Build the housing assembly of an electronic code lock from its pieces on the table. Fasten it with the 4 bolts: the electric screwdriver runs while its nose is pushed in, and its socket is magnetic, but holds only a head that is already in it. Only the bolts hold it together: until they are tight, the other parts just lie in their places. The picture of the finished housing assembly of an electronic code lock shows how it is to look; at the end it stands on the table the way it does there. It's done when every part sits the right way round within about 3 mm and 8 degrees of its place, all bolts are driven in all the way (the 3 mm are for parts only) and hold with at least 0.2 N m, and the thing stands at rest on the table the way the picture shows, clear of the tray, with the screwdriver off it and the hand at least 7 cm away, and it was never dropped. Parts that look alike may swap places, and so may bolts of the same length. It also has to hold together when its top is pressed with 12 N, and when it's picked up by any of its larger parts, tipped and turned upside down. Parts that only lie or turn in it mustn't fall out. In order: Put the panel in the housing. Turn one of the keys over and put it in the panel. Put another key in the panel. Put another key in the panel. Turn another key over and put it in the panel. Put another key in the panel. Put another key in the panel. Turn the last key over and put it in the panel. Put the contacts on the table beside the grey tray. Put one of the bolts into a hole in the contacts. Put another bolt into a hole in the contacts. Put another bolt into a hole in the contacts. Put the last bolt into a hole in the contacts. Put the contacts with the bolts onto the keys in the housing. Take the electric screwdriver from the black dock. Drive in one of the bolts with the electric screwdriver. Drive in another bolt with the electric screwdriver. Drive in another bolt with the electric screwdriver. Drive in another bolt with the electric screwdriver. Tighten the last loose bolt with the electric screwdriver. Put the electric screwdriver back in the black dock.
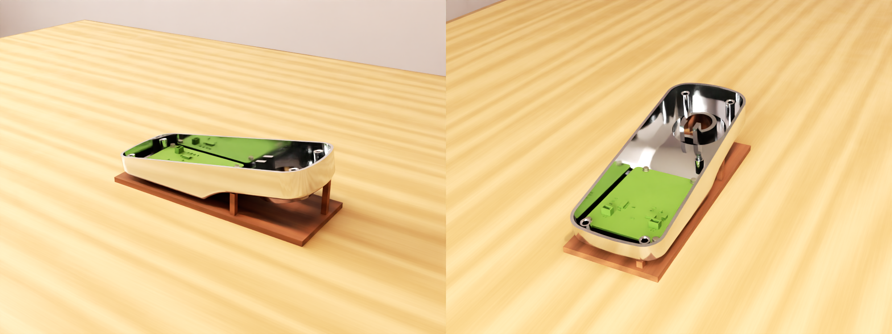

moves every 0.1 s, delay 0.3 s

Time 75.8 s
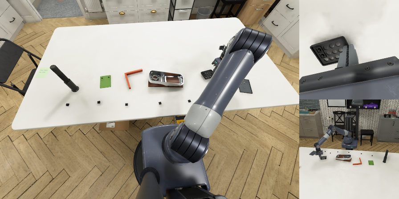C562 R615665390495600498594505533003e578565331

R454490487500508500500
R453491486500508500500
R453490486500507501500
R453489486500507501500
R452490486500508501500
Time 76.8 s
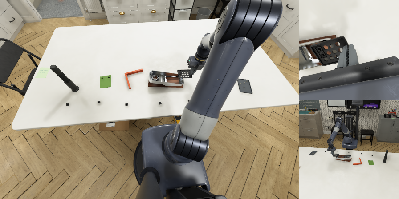C562 R563655372494600500600506506003e548542313

R486512496499502500500
R495509499
hold
hold
hold
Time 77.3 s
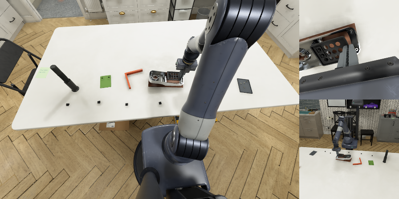C562 R547657368493600500600507498003e540538309

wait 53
R501507499
R501517499
R501521500501501501500
R501520500
R501514499
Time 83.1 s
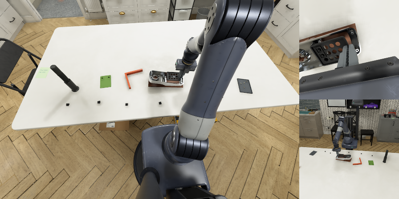C562 R547658368493600500600507498003e540539311

R500507499
R501503500
R501501499500500499500
R501500499500500498500
R501500499500500497500
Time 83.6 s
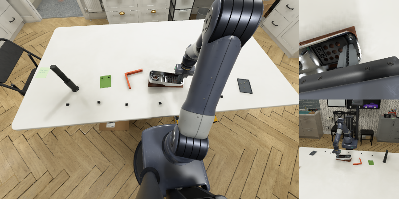C562 R547667368492600501600508497003e542543316

R501500500500500497500
R501501500500500497500
R500501500500500497500
R500501500500500497500
hold
